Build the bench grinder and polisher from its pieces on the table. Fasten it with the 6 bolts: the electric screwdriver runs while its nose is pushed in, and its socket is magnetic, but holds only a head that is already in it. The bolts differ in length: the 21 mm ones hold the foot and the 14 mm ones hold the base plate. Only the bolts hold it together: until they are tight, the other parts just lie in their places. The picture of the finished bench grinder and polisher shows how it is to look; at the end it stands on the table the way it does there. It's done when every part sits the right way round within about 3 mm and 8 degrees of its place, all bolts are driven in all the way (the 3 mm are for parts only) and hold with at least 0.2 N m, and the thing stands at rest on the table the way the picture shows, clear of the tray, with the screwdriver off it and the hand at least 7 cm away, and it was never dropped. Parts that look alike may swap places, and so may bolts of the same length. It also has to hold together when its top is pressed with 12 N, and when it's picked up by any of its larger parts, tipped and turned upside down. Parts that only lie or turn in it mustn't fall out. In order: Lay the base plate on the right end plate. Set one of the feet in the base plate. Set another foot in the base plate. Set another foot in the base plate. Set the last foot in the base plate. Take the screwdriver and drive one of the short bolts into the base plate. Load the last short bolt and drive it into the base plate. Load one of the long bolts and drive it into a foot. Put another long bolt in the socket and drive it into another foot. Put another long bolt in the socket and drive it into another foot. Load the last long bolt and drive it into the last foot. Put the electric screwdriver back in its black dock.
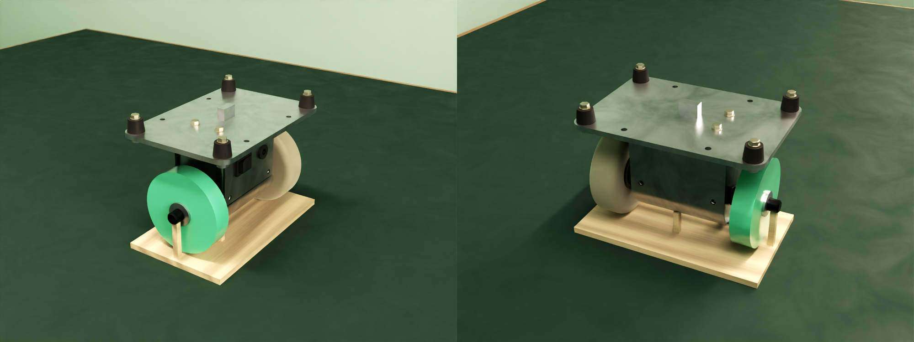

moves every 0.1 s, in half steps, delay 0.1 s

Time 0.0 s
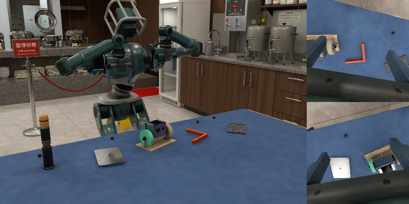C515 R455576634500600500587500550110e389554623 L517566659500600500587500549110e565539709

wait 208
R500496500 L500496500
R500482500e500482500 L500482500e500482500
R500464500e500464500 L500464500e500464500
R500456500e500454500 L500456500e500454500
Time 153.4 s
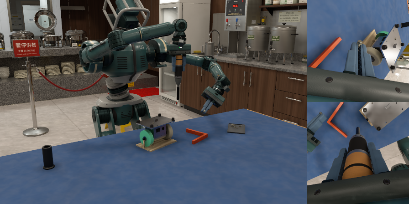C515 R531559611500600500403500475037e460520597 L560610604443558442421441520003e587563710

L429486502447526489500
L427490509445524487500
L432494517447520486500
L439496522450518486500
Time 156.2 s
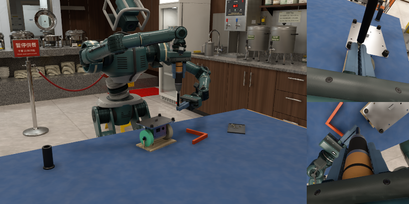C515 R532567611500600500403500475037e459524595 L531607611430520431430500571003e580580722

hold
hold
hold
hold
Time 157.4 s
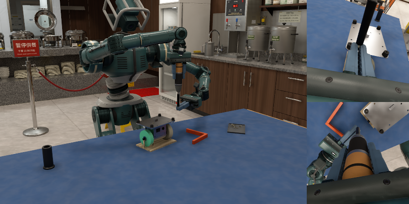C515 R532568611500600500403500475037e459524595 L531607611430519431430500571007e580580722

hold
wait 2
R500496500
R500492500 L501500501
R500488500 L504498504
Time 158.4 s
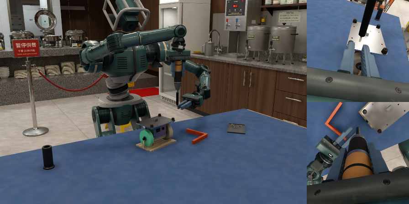C515 R530565610500600500403500474037e458523595 L534606614430521432430502572013e580578724

R448480474 L562508536502508466500e516446524
R435484467 L574516538502512458500
R427494461 L584524537503516452500
R420506459 L591530536504518448500
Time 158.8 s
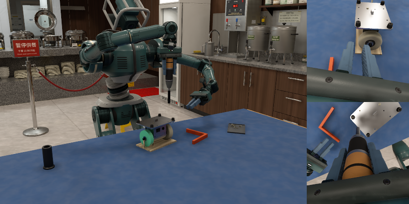C515 R518561604500600500403500475037e448522588 L549609622434541437439519577016e583568729

R421518460 L596532535504522445500
R428530465 L598532538507524445500
R442536471 L600532540509526447500
R457532479 L598532538508530449500
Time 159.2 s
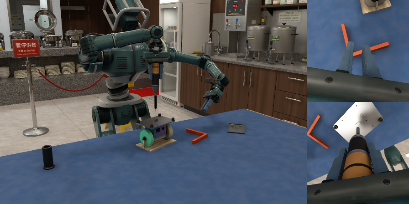C515 R501567595500600500403500475037e431525580 L570616630447568450464536586016e584562730

R472526487 L600534537511532452500
R482518492 L600536537514534453500
R490510498 L599540535515536454500
L596544532518538457500
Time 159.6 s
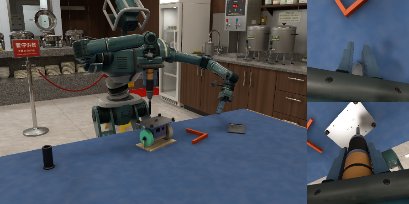C515 R496573592500600500403500474037e423529578 L592624639466588468500534594016e585562727

R500498500 L590548529519538459500
L586550527522538462500
L574548523522534467500
L559542517517528474500
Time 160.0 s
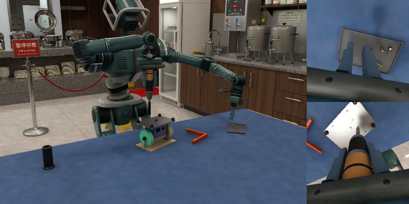C515 R495573592500600500403500475037e423529577 L612634646487599489535514593016e586565719

L539534513512522481500
L522524507509516486500
L510514502506508492500
L504506502
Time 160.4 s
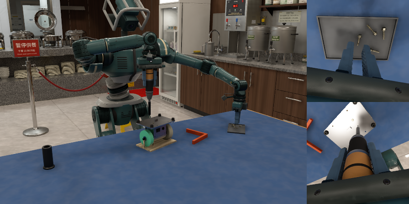C515 R496573592500600500403500475037e423529577 L620640648499600500549501587016e585568713

hold
hold
hold
hold
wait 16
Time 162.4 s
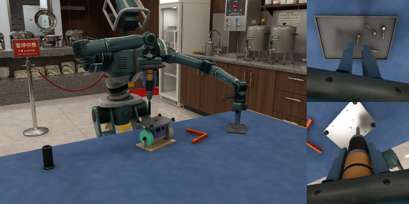C515 R496573592500600500403500475037e423529577 L620641649500600500549500587016e585568713

hold
hold
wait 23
R500500500e499494501 L500502500500500500494
R499504501 L500508500e501496499
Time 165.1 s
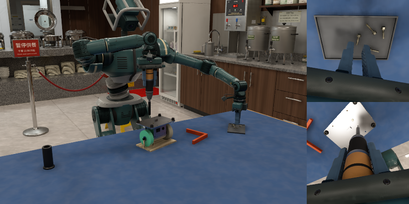C515 R496573592500600500403500475037e423529577 L620641649500600500549500587016e585568713

R499510501 L500518500
R499518501 L500524500
R499520501 L499528501
R500516500 L500522500
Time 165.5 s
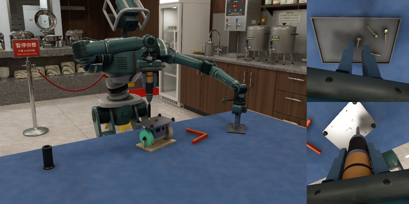C515 R495576593500600500403500474037e422530577 L620645649499600500549500587016e585569712

R500510500 L499514499499500499497
R500506500 L500508500
R500502500 L501504501
R500500500
